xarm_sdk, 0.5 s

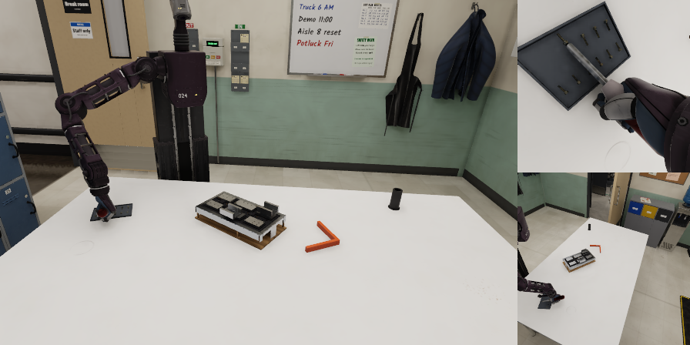R 317 -431 12, 16 -59 -79, 13 80 -58, 0, tips 31 54 86, 16 28 62, 4 27 62, -7 23 60, -18 22 59. Base. Camera 1461 -366 671, -81 43 -41, 46 89 2
arm.set_servo_cartesian([317.0, -431.3, 12.0, -143.6, 12.0, 179.5])
arm.set_gripper_position(0)
arm.move_thumb(30.7, 54.2, 85.8)
arm.move_index(16.3, 28.1, 62.5)
arm.move_middle(4.3, 26.7, 62.4)
arm.move_ring(-7.4, 22.8, 59.7)
arm.move_little(-17.6, 22.5, 59.1)
base.move(0.0, 0.0, 0.0)

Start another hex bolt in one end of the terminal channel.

arm.set_servo_cartesian([315.8, -433.3, 17.1, -132.9, 9.7, 179.3])
arm.move_thumb(28.3, 63.6, 79.7)
arm.move_index(17.4, 38.1, 43.5)
arm.move_middle(5.3, 36.7, 45.4)
arm.move_ring(-8.8, 34.0, 41.4)
arm.move_little(-19.3, 34.4, 38.9)
